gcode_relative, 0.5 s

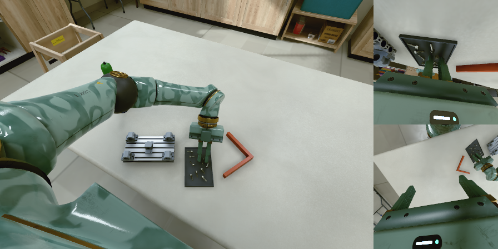R 369 -183 467, 1 0 -100, 0 100 0, 110. L 423 140 21, -56 -22 -80, 36 -93 0, 14. Base. Camera 133 37 603, 53 31 -79, 50 -87 0

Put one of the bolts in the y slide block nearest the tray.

T2 G91 G1 X0.2 Y0.1 Z-2.5 A0.0 B0.1 C0.5 S0.4
